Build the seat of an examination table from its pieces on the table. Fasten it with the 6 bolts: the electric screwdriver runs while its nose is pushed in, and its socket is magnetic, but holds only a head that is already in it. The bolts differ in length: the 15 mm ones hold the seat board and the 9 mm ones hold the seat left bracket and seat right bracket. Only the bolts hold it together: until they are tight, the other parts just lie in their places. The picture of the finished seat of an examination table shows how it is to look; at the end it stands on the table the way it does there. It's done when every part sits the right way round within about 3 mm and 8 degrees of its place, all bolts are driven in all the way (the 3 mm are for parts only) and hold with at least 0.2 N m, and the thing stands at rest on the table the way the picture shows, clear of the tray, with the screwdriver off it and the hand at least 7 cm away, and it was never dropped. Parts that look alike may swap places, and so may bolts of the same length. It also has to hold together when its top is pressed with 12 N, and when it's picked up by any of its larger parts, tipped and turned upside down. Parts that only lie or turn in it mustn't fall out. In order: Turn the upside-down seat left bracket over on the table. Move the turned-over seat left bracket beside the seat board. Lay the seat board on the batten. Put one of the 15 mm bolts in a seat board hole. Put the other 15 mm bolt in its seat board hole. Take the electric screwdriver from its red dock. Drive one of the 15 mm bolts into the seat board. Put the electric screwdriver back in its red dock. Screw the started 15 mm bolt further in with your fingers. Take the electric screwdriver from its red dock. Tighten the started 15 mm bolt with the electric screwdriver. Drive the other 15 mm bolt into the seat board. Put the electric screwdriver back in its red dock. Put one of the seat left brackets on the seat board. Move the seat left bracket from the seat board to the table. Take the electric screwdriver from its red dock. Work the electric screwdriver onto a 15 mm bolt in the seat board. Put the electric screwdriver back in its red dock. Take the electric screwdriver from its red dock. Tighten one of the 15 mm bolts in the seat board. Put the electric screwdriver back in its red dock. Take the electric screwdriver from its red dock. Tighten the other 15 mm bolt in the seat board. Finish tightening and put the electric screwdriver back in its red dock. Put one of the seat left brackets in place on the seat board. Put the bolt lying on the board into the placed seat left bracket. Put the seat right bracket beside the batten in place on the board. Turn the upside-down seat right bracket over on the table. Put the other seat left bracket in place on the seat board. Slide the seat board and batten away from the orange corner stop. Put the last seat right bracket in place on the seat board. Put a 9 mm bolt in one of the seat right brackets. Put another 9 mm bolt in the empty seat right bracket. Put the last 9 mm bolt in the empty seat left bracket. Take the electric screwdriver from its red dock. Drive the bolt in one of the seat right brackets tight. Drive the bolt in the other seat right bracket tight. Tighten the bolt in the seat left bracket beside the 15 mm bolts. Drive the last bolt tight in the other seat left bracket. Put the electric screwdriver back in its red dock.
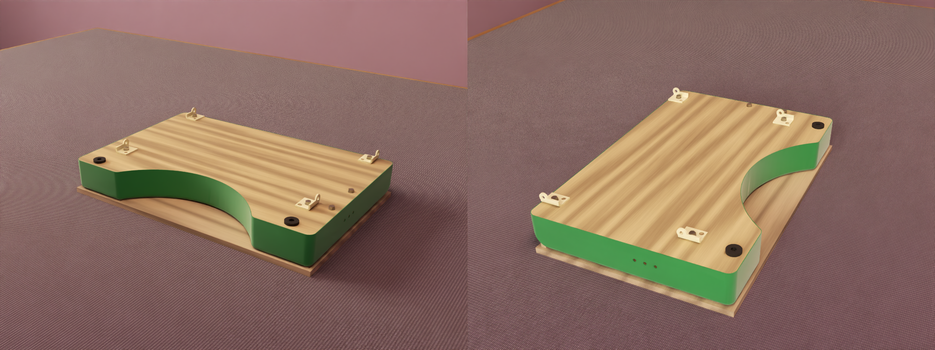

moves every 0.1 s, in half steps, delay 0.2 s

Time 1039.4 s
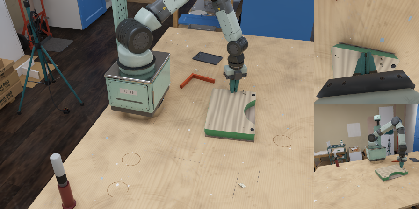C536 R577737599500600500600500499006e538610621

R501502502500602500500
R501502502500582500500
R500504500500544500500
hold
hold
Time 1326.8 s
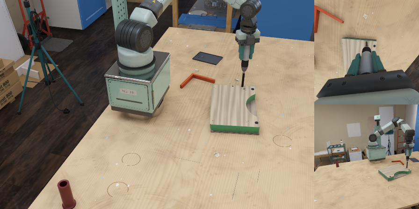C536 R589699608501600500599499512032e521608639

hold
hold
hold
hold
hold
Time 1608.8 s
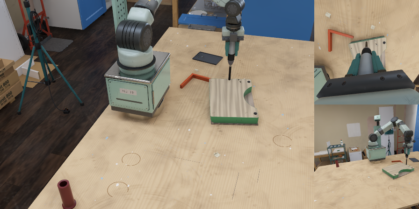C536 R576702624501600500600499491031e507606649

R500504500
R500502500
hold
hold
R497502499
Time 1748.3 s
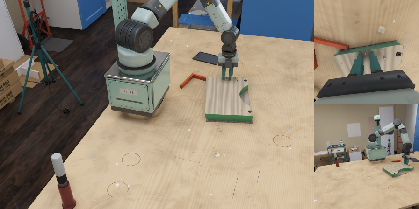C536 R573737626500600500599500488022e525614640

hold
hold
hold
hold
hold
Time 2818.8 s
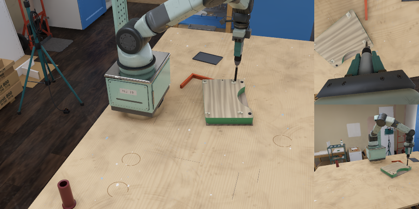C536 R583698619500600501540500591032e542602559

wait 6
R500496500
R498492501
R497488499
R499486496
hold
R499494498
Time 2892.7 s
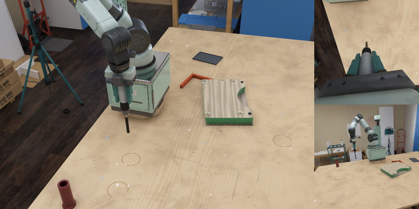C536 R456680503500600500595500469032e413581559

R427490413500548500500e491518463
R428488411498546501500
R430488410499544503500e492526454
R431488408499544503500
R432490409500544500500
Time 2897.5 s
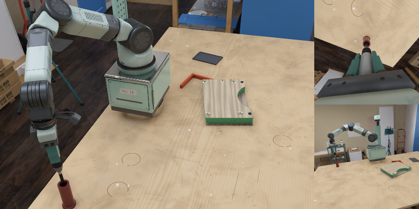C536 R411694448500600500527500404032e407609525

R501550502
R501544502
R501534502
R500518500
hold
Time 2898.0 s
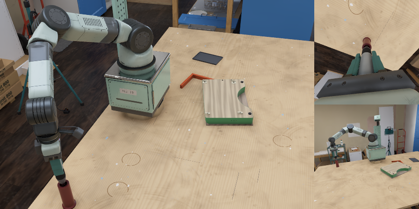C536 R410706448500600500527500404032e406615523

R500498500
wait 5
R502500499
R502504499e496508499
R502506499
R500506500
R500506500
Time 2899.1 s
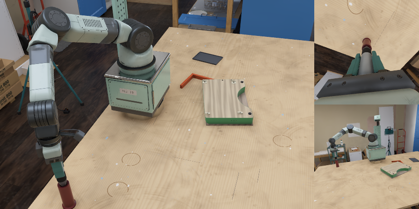C536 R411708448500600500527500404032e405616523

R500506500
R500506500
R500508500
R500498500
hold
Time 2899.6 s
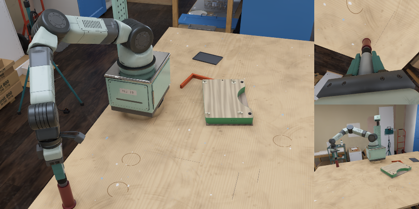C536 R411709448500600500527500404032e405617522

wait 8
R500500500500500500520
hold
hold
hold
hold
hold
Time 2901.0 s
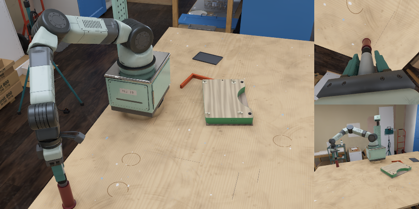C536 R411709448500600500527500404052e405617522

R501498502
R501482502
R502462499500500500504
R500434500
R498416501500500500507e509462518
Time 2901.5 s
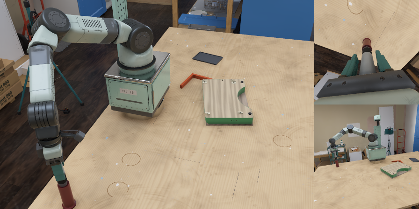C536 R411706448500600500527500404052e406615523

R497412499
R501424497
R501446497
R502462499
R501482502
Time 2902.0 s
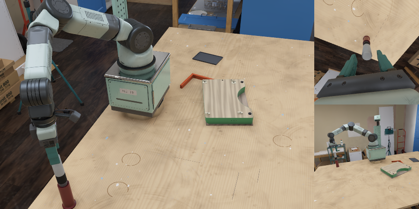C536 R411686448500600500527500404059e409606527

hold
hold
hold
hold
hold
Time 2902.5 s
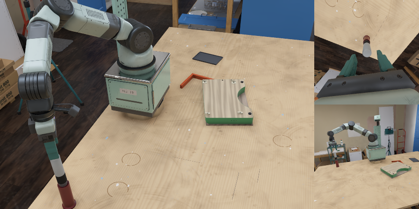C536 R411684448500600500527500404059e410604527

hold
hold
hold
hold
hold
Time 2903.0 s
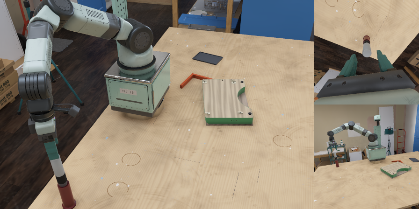C536 R411684448500600500527500404059e410605527

done
